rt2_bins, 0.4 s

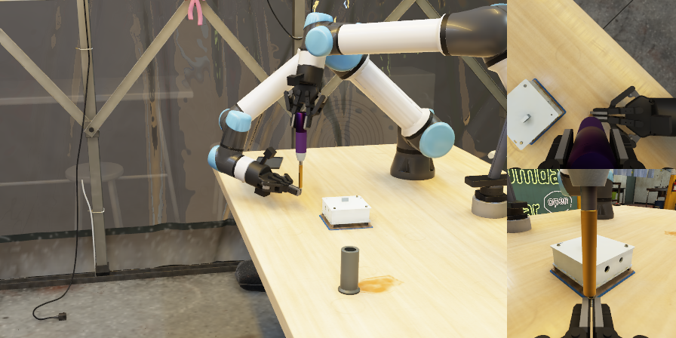R 547 -136 63, -69 69 -20, 71 71 0, 2. L 528 -120 271, 22 21 -95, 71 -71 1, 32. Camera 979 1712 656, -16 -95 -27, -99 17 -1

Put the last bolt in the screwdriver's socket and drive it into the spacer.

0 128 128 128 128 128 128 255 130 129 128 128 128 128 190
